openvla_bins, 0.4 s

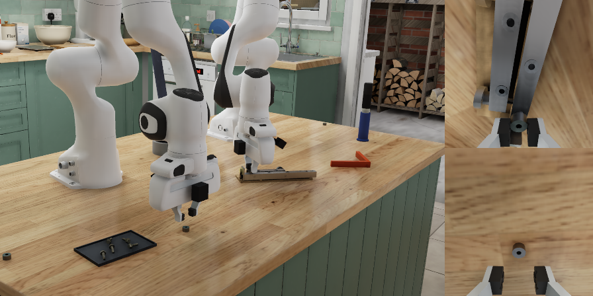R -83 151 1280, -3 96 26, 65 -18 74, 30. L 86 55 1638, -4 96 27, 39 26 -88, 16. Camera 1295, 3 -96 -27

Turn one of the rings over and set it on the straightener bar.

128 128 128 128 128 128 95 127 131 129 128 128 128 99
